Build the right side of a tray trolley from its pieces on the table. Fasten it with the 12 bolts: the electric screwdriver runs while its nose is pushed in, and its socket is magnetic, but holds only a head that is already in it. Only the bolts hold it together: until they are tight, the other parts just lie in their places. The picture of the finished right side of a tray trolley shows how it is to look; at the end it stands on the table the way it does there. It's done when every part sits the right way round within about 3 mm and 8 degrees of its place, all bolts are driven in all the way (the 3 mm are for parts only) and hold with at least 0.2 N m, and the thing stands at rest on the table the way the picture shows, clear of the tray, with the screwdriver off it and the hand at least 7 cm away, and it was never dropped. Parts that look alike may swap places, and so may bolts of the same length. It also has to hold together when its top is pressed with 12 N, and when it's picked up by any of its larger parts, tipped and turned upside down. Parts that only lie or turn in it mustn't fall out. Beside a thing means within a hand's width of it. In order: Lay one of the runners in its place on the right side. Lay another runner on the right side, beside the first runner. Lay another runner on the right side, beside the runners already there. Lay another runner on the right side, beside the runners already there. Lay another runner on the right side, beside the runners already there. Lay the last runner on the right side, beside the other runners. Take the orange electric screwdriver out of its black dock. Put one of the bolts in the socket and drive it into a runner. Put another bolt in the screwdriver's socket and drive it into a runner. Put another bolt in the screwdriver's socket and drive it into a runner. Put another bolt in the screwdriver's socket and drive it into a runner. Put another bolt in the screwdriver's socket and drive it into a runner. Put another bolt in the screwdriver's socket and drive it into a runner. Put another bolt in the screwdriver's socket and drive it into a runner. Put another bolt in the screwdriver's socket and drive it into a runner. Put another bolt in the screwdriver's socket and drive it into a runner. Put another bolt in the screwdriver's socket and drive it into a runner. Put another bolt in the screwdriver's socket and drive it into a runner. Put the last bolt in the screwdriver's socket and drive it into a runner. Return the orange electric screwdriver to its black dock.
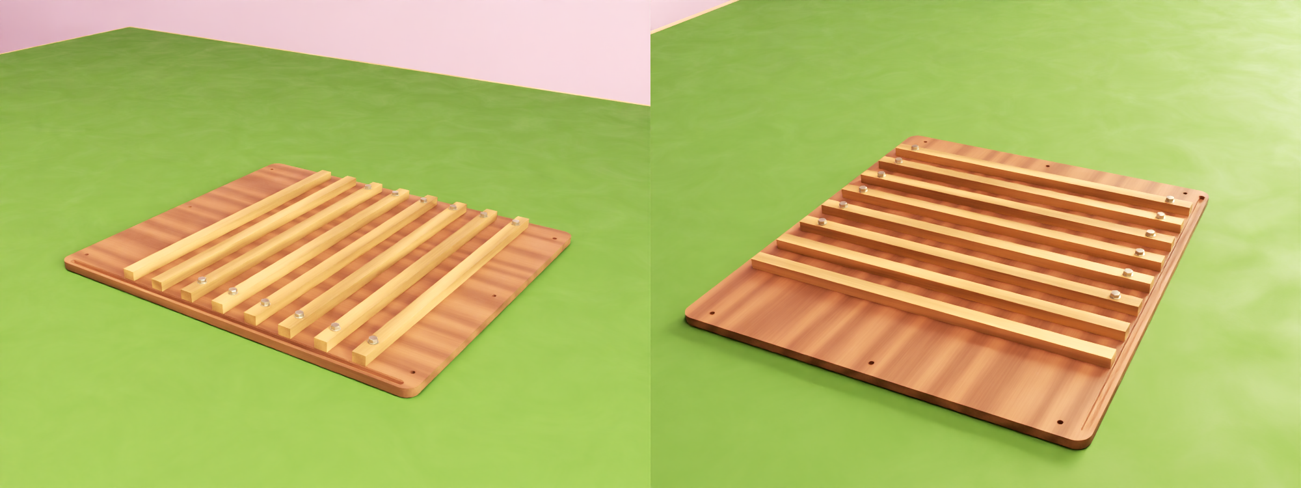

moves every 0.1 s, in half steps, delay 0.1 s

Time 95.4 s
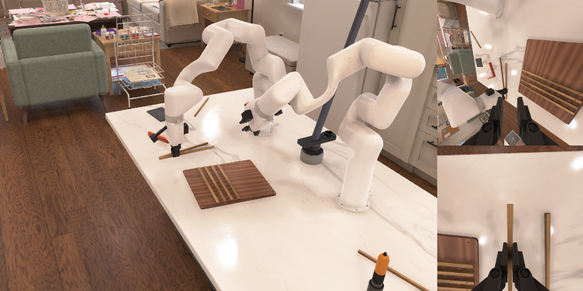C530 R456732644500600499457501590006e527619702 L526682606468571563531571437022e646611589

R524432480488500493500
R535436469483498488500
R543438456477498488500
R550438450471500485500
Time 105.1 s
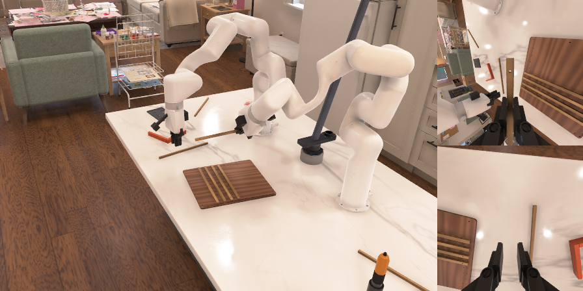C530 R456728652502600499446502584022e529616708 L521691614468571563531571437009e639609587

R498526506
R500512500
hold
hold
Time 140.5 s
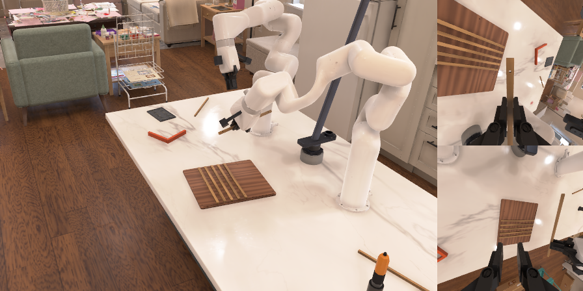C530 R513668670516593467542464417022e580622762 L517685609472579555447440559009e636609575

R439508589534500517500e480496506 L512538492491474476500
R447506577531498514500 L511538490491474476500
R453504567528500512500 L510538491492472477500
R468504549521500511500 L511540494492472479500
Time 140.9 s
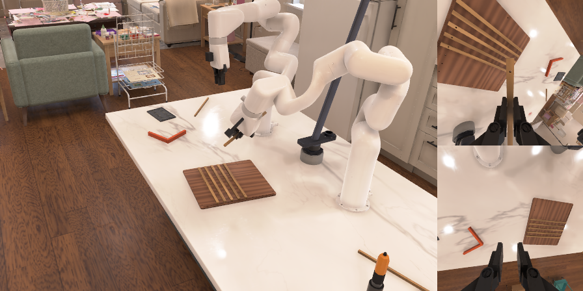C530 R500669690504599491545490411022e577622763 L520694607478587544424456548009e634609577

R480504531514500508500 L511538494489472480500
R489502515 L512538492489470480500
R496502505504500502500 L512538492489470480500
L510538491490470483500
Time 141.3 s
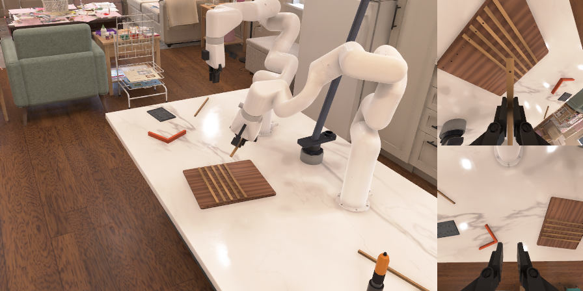C530 R496670696500600499545499411022e578621762 L522703606483593533410472532009e631609579

L510536491488470482500
L513538490487470484500
L512536492489470486500
L511538494489470486500
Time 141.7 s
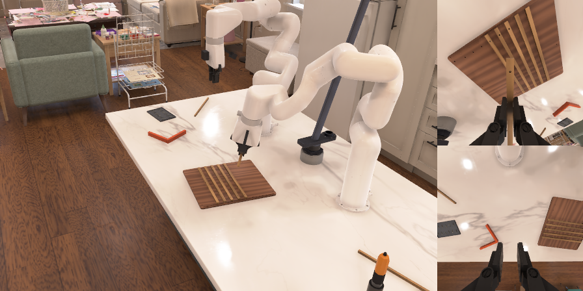C530 R496670696500600500545500411022e578621762 L524710604488596523402484515009e628609580

L511538494487468485500
L511536494486468487500
L512538492486468487500
L511540490487470490500
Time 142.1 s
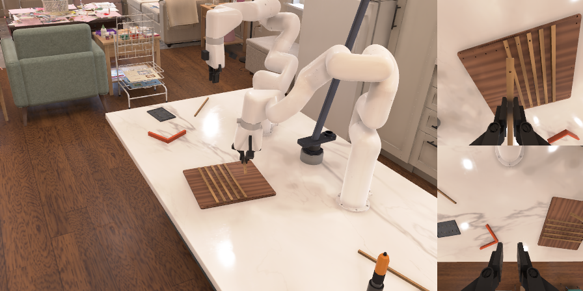C530 R496670696500600500545500411022e578621762 L527719602494599511401495490009e622609581

L510544491489474491500
L507546494490478493500
L505550498491484496500
L504550500494490498500
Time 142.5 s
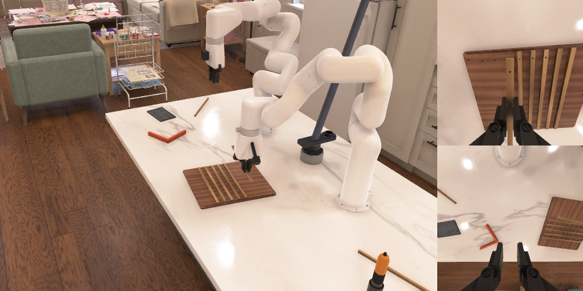C530 R496670696500600500545500411022e578621762 L529728601499600502404500471009e615610583

L503542499498496499500
L501532498
L501522498
L498510499
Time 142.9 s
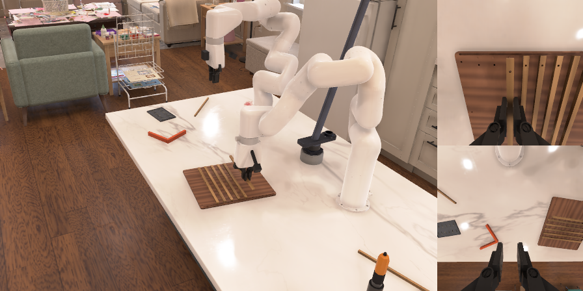C530 R496670696500600500545500411022e578621762 L530737601501600500405500469009e610612583

hold
hold
L500500500
hold
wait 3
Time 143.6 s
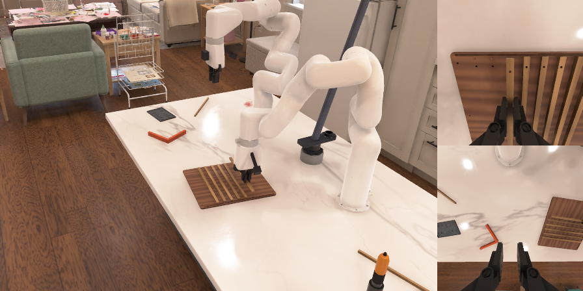C530 R496670696500600500545500411022e578621762 L529738601500600500405500469009e609612583

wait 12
L500502500
L500508500
L502518501
L502524501
L501526503
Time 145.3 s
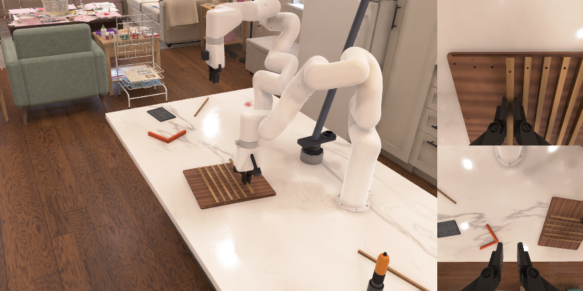C530 R496670696500600500545500411022e578621762 L530740601500600500405500469009e608612583

L500520500
L500514500
L500508500
L502506501
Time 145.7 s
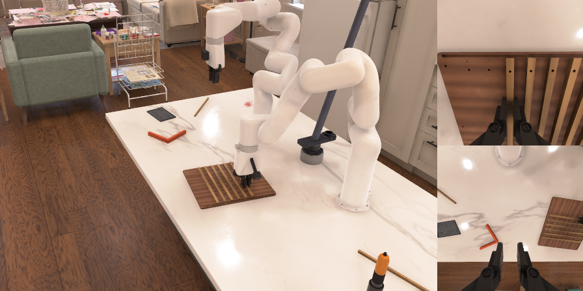C530 R496670696500600500545500411022e578621762 L530744601500600500405500469009e605613584

hold
L500504500
hold
hold
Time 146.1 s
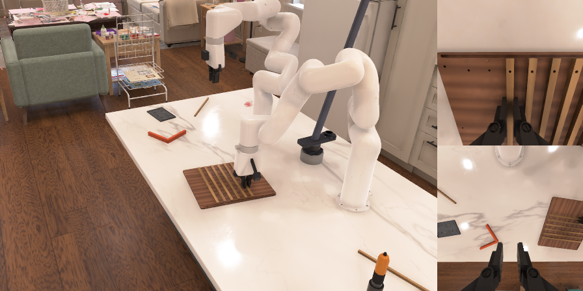C530 R496670696500600500545500411022e578621762 L530745601500600500405500469009e604614584

hold
hold
hold
hold
hold
hold
hold
hold
hold
hold
hold
L500502500500500500500
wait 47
L500502500500500500514
L500502500500500500507
hold
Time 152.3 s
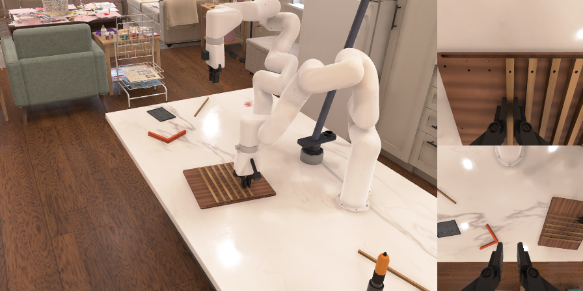C530 R496670696500600500545500411022e578621762 L530745601500600500405500468009e604614584

hold
hold
hold
L500498500
L500492500
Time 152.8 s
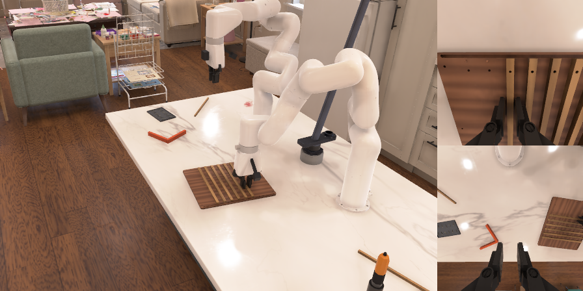C530 R496670696500600500545500411022e578621762 L530745601500600500405500468016e604614584

L499480502
L497468501
L498456499500502500506
L504448495
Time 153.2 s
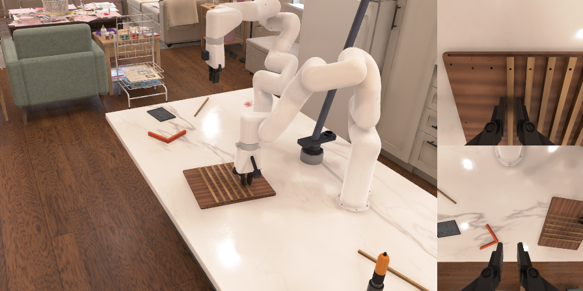C530 R496670696500600500545500411022e578621762 L530740601500600500405500469016e609612583

L508446491500508500500
L517458481501514498500
L523470471501522498500
L532482462500528500500
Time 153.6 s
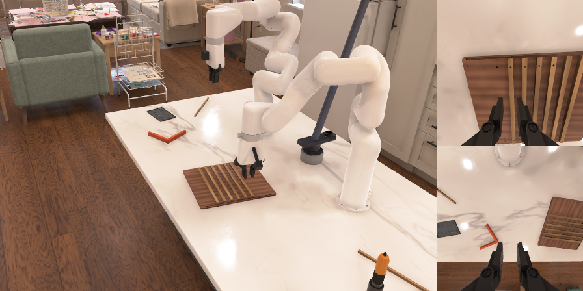C530 R496670696500600500545500411022e578621762 L532730598500600500403500476022e619610582

L539490456500532500500
L540496452500536500500
L540500452500536500500
L541500450500536500500
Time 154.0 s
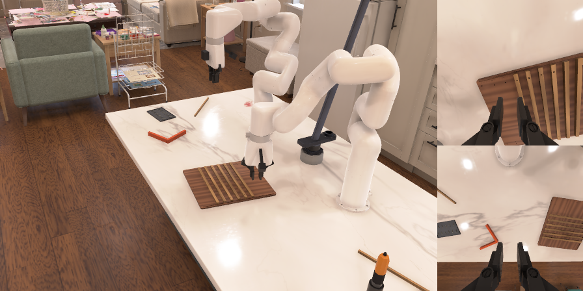C530 R496670696500600500545500411022e578621762 L539728590500600500400500497022e627609580

L542498448500536500500
L542498448498538499500e544502484
L539498449499538497500
L541498450501536498500
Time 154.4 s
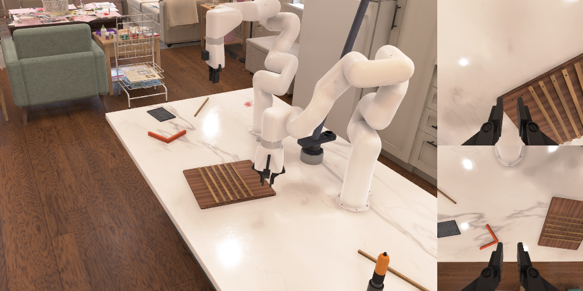C530 R496670696500600500545500411022e578621762 L549727578500600500404500529022e639609577

L543498451500536500500
L546498450500538500500
L542498453500536500500
L543498451498536499500
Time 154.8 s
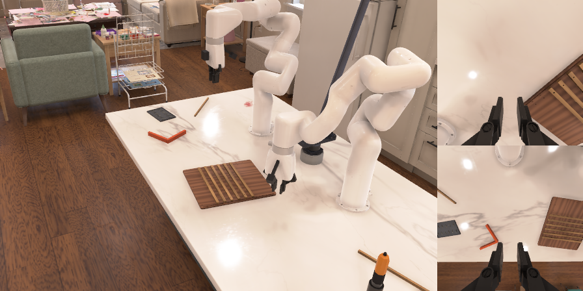C530 R496670696500600500545500411022e578621762 L558727567500600500416500554022e650611576

L541498450498536499500
L539498449500536500500
L542500448501536498500
L541500450498536499500
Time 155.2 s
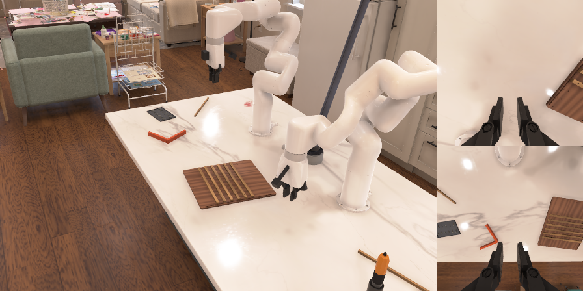C530 R496670696500600500545500411022e578621762 L567727556500600500433500575022e659614576

L539498449498538499500e539518500
L540498452498536499500
L541498450498536499500
L543500451499536497500
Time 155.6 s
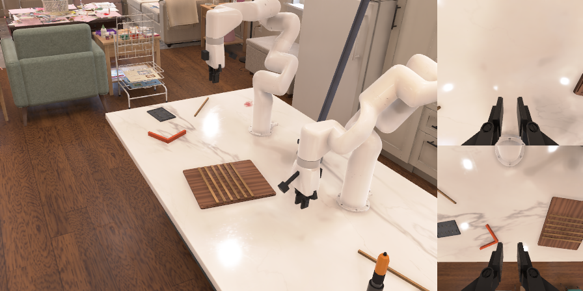C530 R496670696500600500545500411022e578621762 L576726545500600500457500590022e667618577

L541500450500536500500
L541498446500536500500
L540498448498536499500
L538496449498536499500
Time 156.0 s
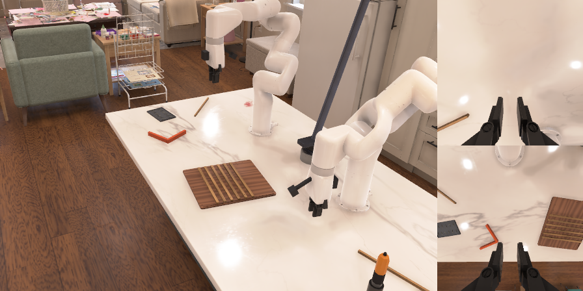C530 R496670696500600500545500411022e578621762 L584727536500600500479500598022e671620578

L539498451498536499500
L539498449498538499500
L541498450501536498500e515510496
L542498448500536500500
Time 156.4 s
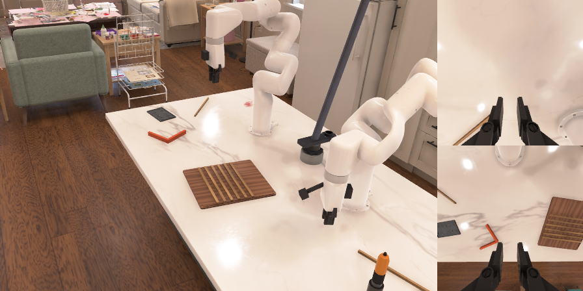C530 R496670696500600500545500411022e578621762 L593726525500600500507500600022e674622580

L540500452498538499500
L540500452498538499500
L540498452500536500500
L540498452501536498500
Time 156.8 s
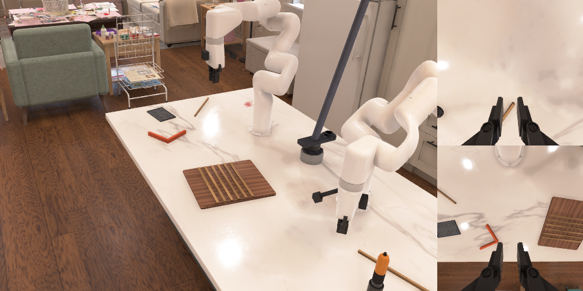C530 R496670696500600500545500411022e578621762 L602726514500600500534500594022e677624579

L541496450498536499500
L541498450498538499500e513512486
L540502452500536500500
L533512460501530498500
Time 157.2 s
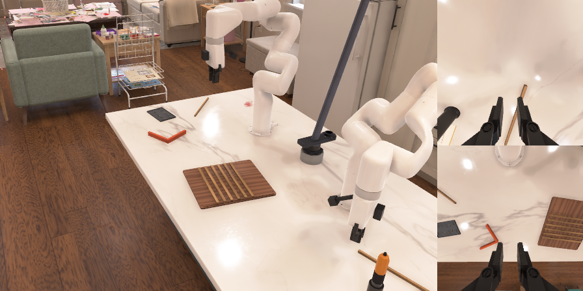C530 R496670696500600500545500411022e578621762 L611725504500600500559501581022e679626576

L526518465498524499500
L520520474498518499500
L513520486500512500500
L504516495
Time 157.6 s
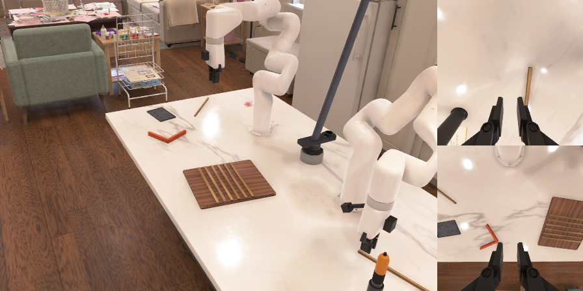C530 R496670696500600500545500411022e578621762 L617729496500600500573500569022e679627572

L503512499
hold
L499502502
hold
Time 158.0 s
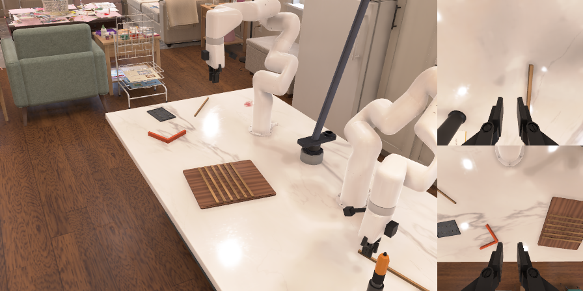C530 R496670696500600500545500411022e578621762 L618731496500600500574500567022e679627570

hold
hold
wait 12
L506506501
L514512504
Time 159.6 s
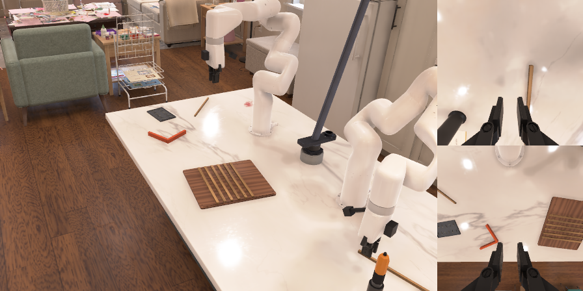C530 R496670696500600500545500411022e578621762 L618731496500600500574500567022e679627571

L528520510
L540528513
L543532512500498500500
L541536516e510508517
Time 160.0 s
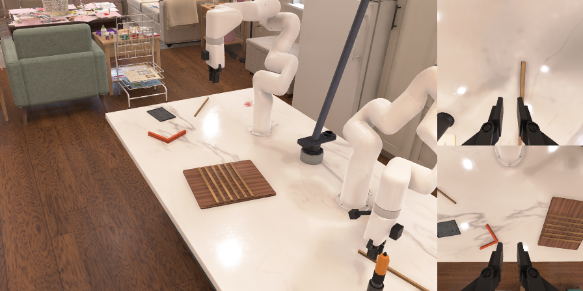C530 R496670696500600500545500411022e578621762 L624736498500600500574500567022e680627573

L530532511498498499500
L517530505
L506524501
L504522500
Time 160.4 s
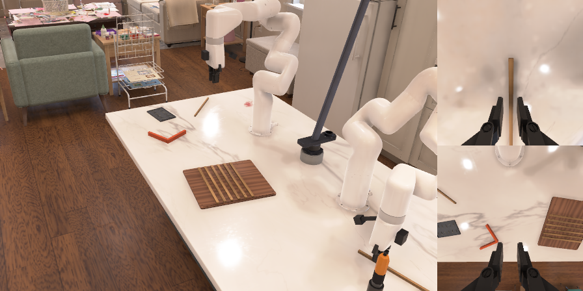C530 R496670696500600500545500411022e578621762 L629743500500600500574500568022e681628574

L500516500
L498510499
hold
hold
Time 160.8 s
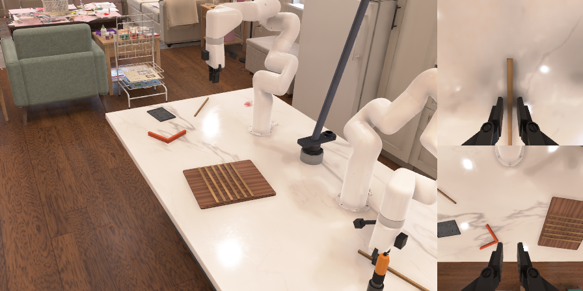C530 R496670696500600500545500411022e578621762 L630746500500600500574500568022e680628571

hold
L500500500500500500478
hold
hold
hold
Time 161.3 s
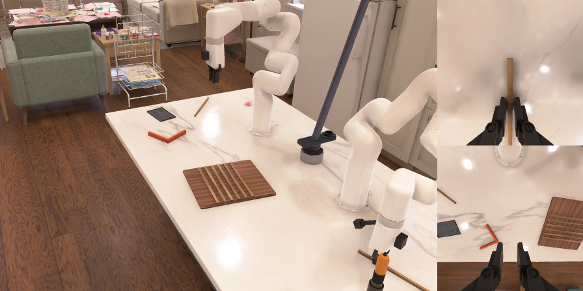C530 R496670696500600500545500411022e578621762 L630746500500600500574500568007e680628571

hold
hold
hold
hold
